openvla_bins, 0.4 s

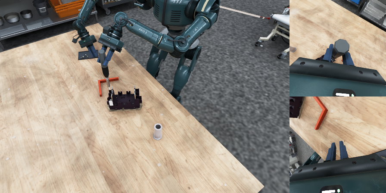R -337 -279 1322, 39 84 37, -84 15 53, 13. L -198 -164 925, -43 89 14, -79 -45 41, 29. Base. Camera 1654, 0 -67 -75

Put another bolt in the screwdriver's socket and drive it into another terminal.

102 94 177 198 154 170 30 130 141 129 128 128 128 0 128 128 128
